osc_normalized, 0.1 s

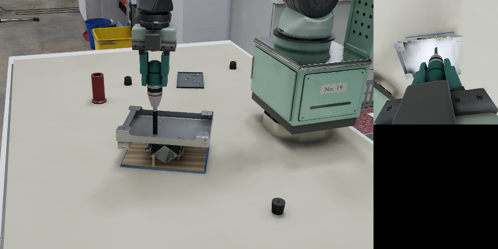R 438 64 216, 3 6 -100, 94 -35 1, 35. Camera 674 1009 591, -28 -85 -45, -95 31 2

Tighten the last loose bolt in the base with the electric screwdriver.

[-0.048, 0.022, 0.018, 0.001, -0.002, -0.037, 1.00]
